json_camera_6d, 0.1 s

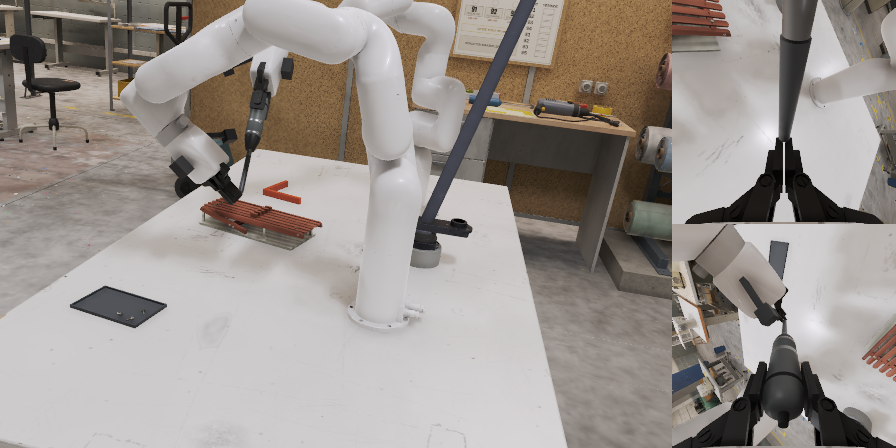R -168 -265 1351, -15 93 -34, 1 35 94, 35. L -221 -67 1263, 63 73 27, 59 -23 -77, 2. Camera 593, 10 -93 -35
{"right": {"position": [-0.168, -0.265, 1.351], "rotation": [-0.989, -0.135, 0.065, 0.014, 0.348, 0.937], "gripper": 0.035}, "left": {"position": [-0.221, -0.067, 1.263], "rotation": [0.499, -0.643, 0.581, 0.594, -0.234, -0.769], "gripper": 0.002}}

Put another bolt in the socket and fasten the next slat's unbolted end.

{"right": {"position": [-0.168, -0.264, 1.350], "rotation": [-0.989, -0.131, 0.064, 0.013, 0.357, 0.934], "gripper": 0.020}, "left": {"position": [-0.221, -0.068, 1.262], "rotation": [0.483, -0.641, 0.597, 0.629, -0.221, -0.746], "gripper": 0.000}}
